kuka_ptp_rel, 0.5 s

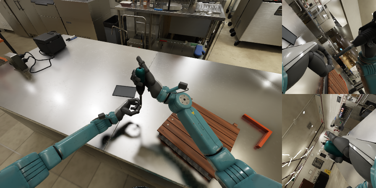R joints 27 11 -29 98 -67 34 -157, 476 50 321, -27 88 39, 96 29 0, 0, tips 66 96 78, 20 29 79, 5 25 65. L joints 33 22 -54 68 -12 39 141, 489 -7 118, -19 -96 18, -98 19 0, 0, tips 20 -41 106, 21 -53 107, 6 -45 63. Torso joints 298. Base. Head 0 48. Camera 151 0 591, 67 0 -74, 0 -100 0

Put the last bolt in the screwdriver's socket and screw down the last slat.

R: PTP_REL {A1 0.62, A2 0.24, A3 -0.51, A4 0.52, A5 -0.61, A6 -0.78, A7 1.25}
L: PTP_REL {A1 1.30, A2 3.35, A3 -2.05, A4 5.02, A5 -3.17, A6 -5.88, A7 1.85}
